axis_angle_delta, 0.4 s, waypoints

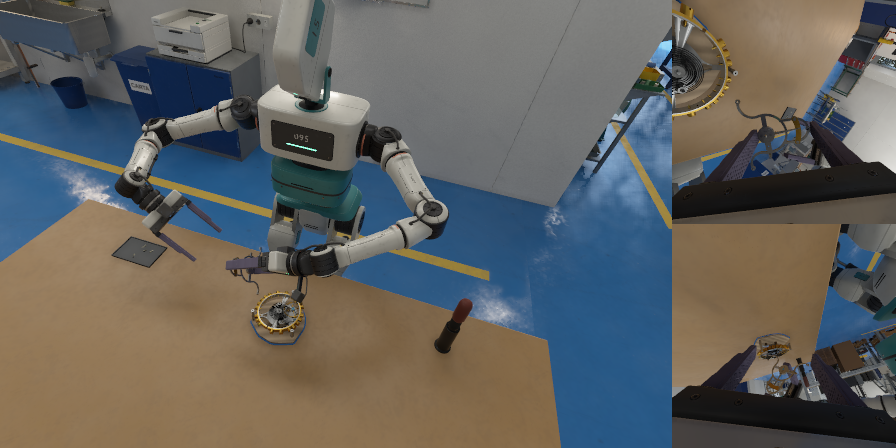R 449 -183 161, 0 80 -60, -89 27 36, 100. L 500 -21 178, 0 -88 -48, 61 -38 70, 95. Base. Camera 1040 366 954, -71 -18 -68, -32 95 7

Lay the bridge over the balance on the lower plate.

right position: -0.4 -4.3 -0.6; rotation: -0.89 -0.29 0.34 26.2
left position: 1.6 3.6 -1.6; rotation: 0.97 -0.18 -0.17 25.3; gripper: 8.9
base: 0.0 0.0 0.0
